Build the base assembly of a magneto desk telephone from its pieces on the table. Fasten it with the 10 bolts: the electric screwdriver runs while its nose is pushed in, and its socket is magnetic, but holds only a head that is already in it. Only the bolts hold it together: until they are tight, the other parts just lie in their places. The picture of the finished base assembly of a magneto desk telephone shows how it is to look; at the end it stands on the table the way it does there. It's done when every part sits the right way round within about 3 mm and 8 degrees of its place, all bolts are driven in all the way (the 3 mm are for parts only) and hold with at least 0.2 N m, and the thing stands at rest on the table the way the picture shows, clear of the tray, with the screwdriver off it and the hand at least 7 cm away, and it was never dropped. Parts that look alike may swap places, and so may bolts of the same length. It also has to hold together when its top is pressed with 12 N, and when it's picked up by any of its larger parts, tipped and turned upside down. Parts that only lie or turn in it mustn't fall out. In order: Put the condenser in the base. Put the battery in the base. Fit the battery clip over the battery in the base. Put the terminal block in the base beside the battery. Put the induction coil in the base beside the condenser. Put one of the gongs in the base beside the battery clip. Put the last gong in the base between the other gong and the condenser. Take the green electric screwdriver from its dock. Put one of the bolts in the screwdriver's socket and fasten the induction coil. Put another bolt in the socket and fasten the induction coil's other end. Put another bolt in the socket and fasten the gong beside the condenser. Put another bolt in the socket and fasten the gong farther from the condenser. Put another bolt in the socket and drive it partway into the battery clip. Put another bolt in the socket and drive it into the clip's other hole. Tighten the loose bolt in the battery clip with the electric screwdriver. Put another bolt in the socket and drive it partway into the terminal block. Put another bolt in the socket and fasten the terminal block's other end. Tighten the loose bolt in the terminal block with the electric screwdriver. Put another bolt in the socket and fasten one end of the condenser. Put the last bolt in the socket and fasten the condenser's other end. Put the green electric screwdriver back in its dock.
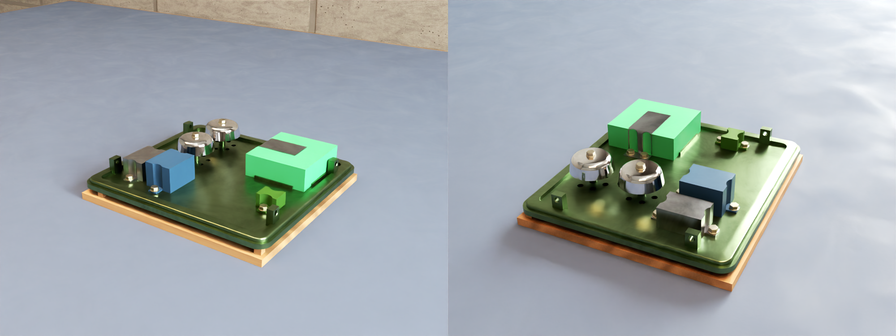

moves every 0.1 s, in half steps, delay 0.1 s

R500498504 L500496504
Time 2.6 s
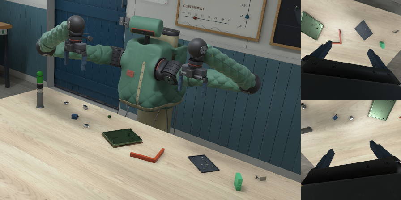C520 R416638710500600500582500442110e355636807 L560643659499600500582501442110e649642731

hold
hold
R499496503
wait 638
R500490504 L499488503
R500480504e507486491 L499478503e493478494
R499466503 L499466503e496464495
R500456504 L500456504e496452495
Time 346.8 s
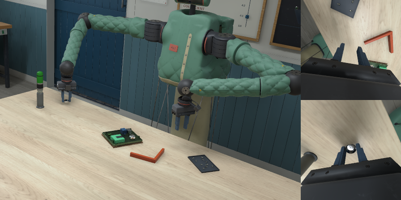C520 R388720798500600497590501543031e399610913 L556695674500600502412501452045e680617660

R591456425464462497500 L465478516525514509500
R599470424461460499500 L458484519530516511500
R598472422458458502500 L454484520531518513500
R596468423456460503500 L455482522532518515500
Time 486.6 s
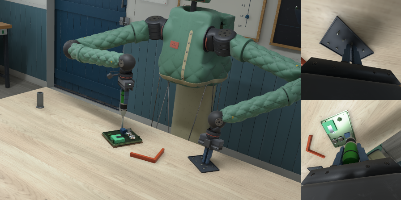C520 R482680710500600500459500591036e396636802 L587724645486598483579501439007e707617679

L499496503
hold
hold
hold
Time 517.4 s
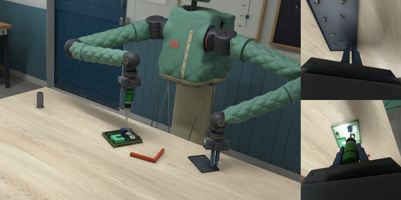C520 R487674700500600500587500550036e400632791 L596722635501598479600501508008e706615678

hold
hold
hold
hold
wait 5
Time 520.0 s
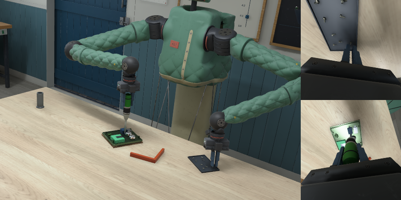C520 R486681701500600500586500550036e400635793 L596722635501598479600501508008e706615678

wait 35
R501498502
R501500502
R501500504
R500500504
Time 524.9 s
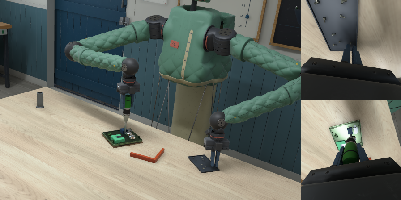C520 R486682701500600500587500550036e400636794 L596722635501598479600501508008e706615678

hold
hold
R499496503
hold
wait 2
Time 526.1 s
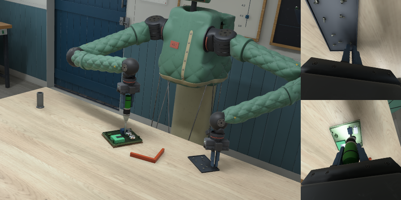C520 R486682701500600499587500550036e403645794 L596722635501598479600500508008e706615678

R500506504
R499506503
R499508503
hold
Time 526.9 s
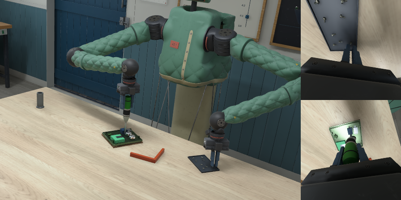C520 R486684701500600500586500550036e403645794 L596722635501598479600501508008e706615678

R499508503
hold
R499508503
R499510503
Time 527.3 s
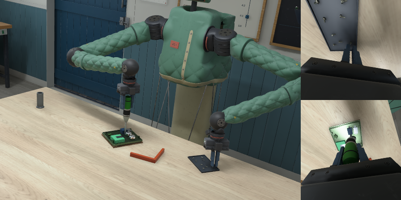C520 R486684701500600500586500550036e403645794 L596722635501598479600501508008e706615678

hold
hold
R500508504
hold
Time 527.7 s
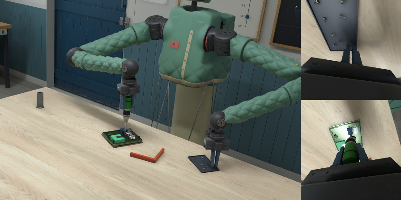C520 R486684701500600500586500550036e403646794 L596722635501598479600501508008e706615678

hold
R499510503
hold
hold
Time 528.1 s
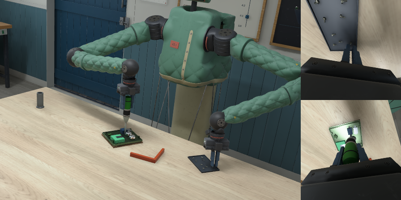C520 R486684701500600500586500550036e403646794 L596722635501598479600501508008e706615678

hold
hold
hold
hold
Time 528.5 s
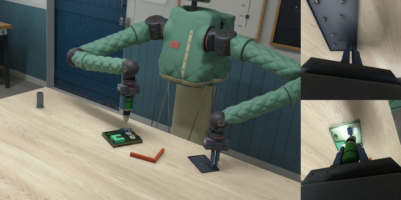C520 R486684701500600500586500550036e403646794 L596722635501598479600501508008e706615678

hold
hold
hold
hold
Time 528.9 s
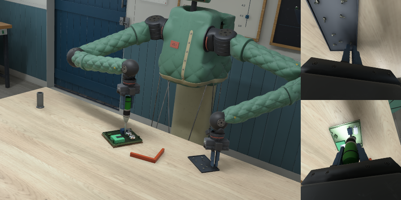C520 R486684701500600500586500550036e403646794 L596722635501598479600501508008e706615678

hold
hold
hold
Re533584508
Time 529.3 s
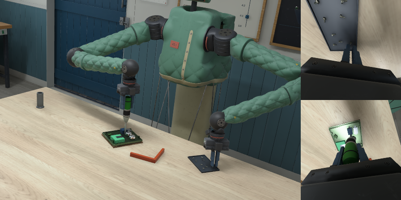C520 R486684701500600500586500550036e403646794 L596722635501598479600501508008e706615678

R499502503e528572506
R499482503e500496494
R496466501e477432486 Le490498491
R499470503
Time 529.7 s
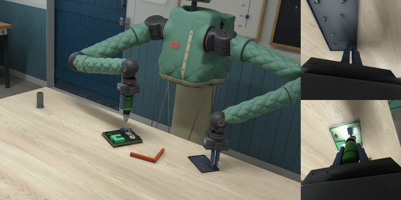C520 R486682701500600500587500550036e406652795 L596722635501598479600500508008e706615678

Re494478491
hold
hold
hold
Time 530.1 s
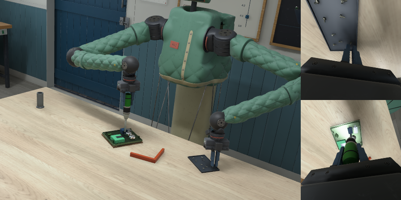C520 R486680701500600500587500550036e403645794 L596722635501598479600501508008e706615678

hold
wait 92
L498498501
L497502499
L497504499
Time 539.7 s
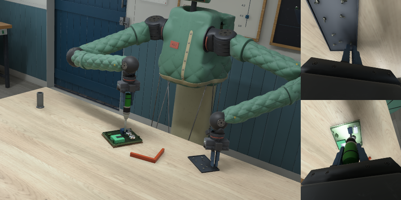C520 R486680701500600500587500550036e403645794 L596722635501598479600501508008e706615678

L498506501
L499506503
L499506503
L499506503
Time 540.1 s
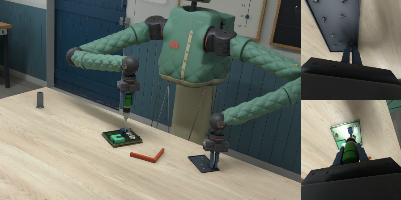C520 R486680701500600500587500550036e403645794 L596724635501598479600500508008e705616677

hold
L499496503
hold
hold
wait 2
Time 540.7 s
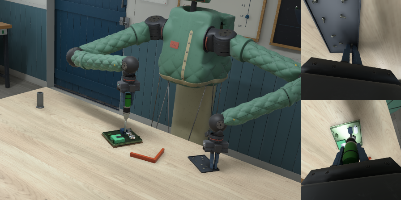C520 R486680701500600500587500550036e403645794 L596725635501598479600500508008e705616677

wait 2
L501496502500500500503
L501498502500500500503
L498498501500500500503
L499498503500500500496
hold
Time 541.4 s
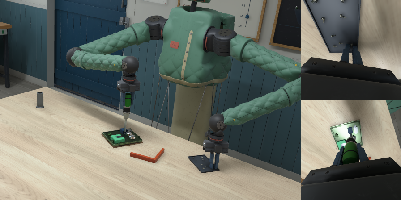C520 R486680701500600500587500550036e403645794 L596725635501598479600500508011e705616677

hold
hold
hold
L499498503500500500495
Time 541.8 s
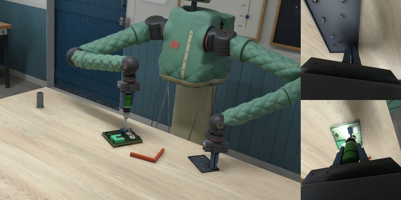C520 R486680701500600500587500550036e403645794 L596725635501598479600501508004e705616677

hold
hold
hold
hold
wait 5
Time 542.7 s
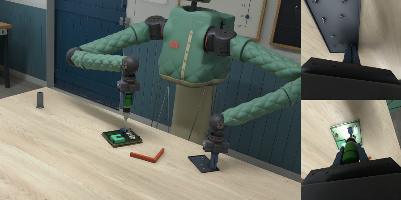C520 R486680701500600500587500550036e403645794 L596725635501598480600500508002e705616677

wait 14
R499494503 L499496503
R499480503 L501486502
R502464499500494500500e495464483 L497474503
R514458492500476500500e496438467 L479464513504492511500
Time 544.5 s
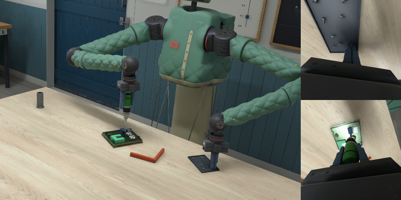C520 R486679701500600500587500550036e403645794 L596724635501598480600501508002e705616677

R526460483500454500500 L457462526512482523500
R535466475500438500500 L433470538520474533500
R539472469500434500500 L419480545524470538500
R539474469500434500500e525476445 L415488547529468540500
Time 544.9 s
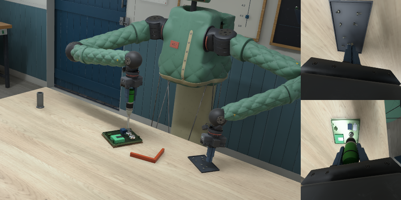C520 R491672697500600500569500572036e403635786 L588718639490598486597513520002e706614678

R542472470497434499500 L417486546531468539500
R541470473497434499500 L418486544535468538500
R542472475500434500500 L415484545536470537500
R543470472500432500500 L415484545540470536500
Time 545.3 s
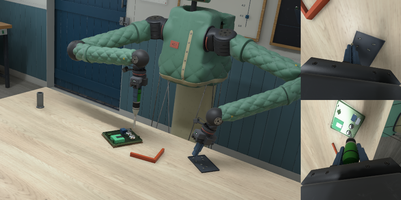C520 R499668691500600500529500596036e408630777 L571716648465594502584530545002e704617676

R542472470500432500500 L416482542541472533500e470524480
R538472472500434500500 L416482542542474530500
R539472474500432500500e533474452 L415480545544474530500
R539472474497434499500 L417482546548476528500
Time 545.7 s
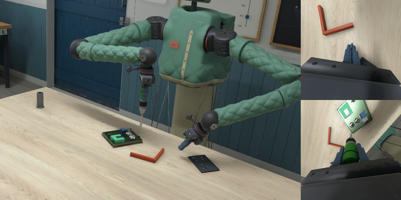C520 R508663684499600501481499598036e414625766 L554713656443580518565531569002e699621673

R541470473497434499500 L417482546548478528500
R540474471500434500500 L420482547549480526500
R539472469500434500500 L422480547548484522500
R536480472500442500500 L431484538535490518500
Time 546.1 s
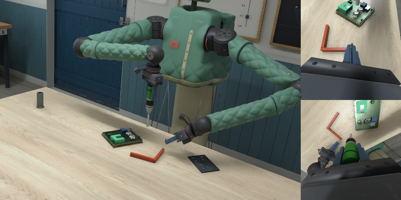C520 R516658678499600500438499578036e420620758 L537710665426559531548514587002e693629671

R530488477499450498500 L440488533522494513500
R521502487499466498500 L456492524511496506500e464528486
R509510494498484501500 L470494516
R501510502498494501500 L486494508
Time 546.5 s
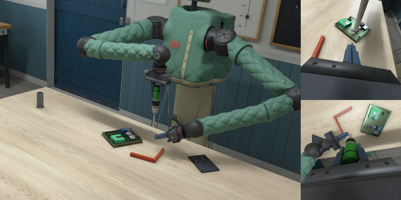C520 R522657672500600500415500552036e425618752 L525708671419546537543501590002e686638669

R501500502500498500500
hold
R501494504
hold
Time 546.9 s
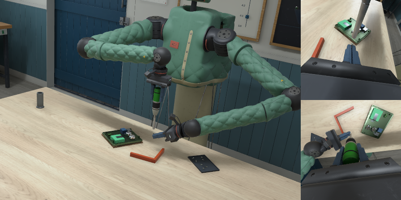C520 R522659672500600500413500550036e426619752 L523707672419546537542501591002e685638668

hold
hold
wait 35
R501504502
R503514501
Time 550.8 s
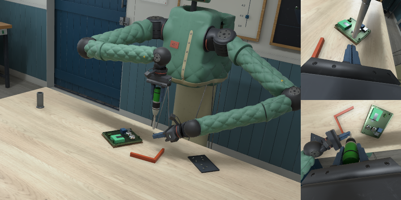C520 R522659672500600500413499550036e426619752 L523708672419546537542501591002e685638668

R503520501
R501514502
R499506503
hold
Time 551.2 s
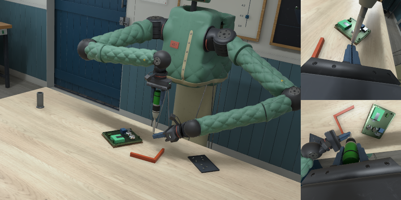C520 R522663672500600500413499550036e426621752 L523708672419546537542501591002e685638668

hold
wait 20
R500498504
R500504504
R500506504500524500500e505508496
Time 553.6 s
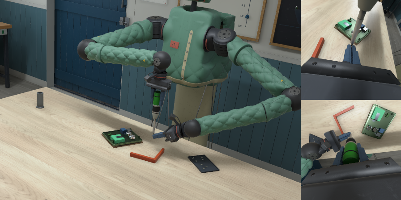C520 R522664672500600500413499550036e426621752 L523708672419546537542501591002e685638668

R500502504500566500500
R500498504500598500500
R501498504500612500500
R501498504500614500500 L500494504
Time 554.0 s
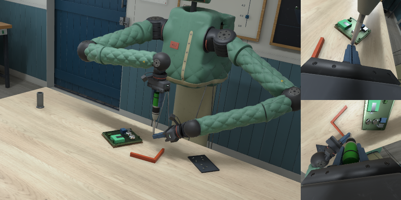C520 R522665672500600500439500579036e426624753 L523708672419546537542502591002e685638668

R501498504500614500500e510526498
R499498503500612500500
R499498503500612500500
R500500504500612500500
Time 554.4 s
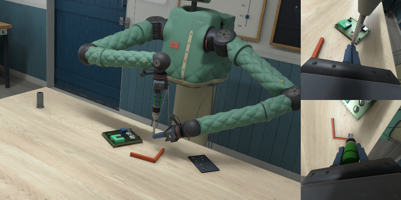C520 R523665672500600500516500599036e427628753 L523708672419546537542501591002e684638668

R500498504500614500500
R500498504500614500500e512528497
R500500504500612500500
R500500504500588500500
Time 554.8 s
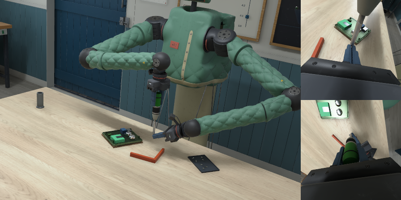C520 R523665672500600499582500558036e429634753 L523708672419546537542501591002e684638668

R501498504500546500500
hold
hold
hold
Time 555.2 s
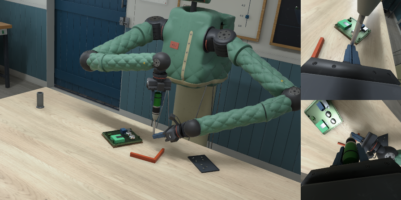C520 R523665672500600499598500520036e430637753 L523708672419546537542501591001e685638668

R499498503
hold
hold
hold
